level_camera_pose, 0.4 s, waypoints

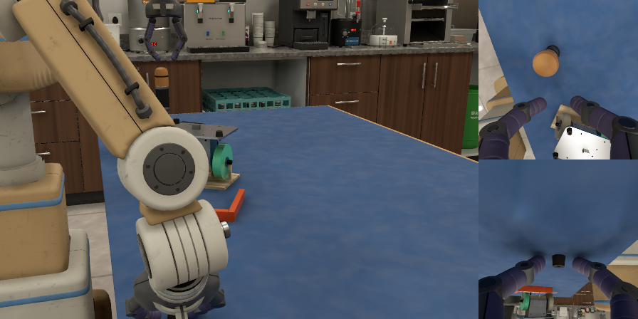R -84 365 578, -14 72 68, -98 0 -19, 30, tips 0 -23 145, 0 24 146. L -194 109 1388, 1 100 0, 99 -1 10, 26, tips 0 22 146, 0 -21 147. Base. Camera 1139, 0 27 96, 100 0 0
R479591394486572568402500481030t500500500i500500500 L451527597501600500599499510026t500500500i500500500 B500500500

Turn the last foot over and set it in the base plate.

R478590395492593536402499481022t500502500i500496500 L452527597501600500599499510027
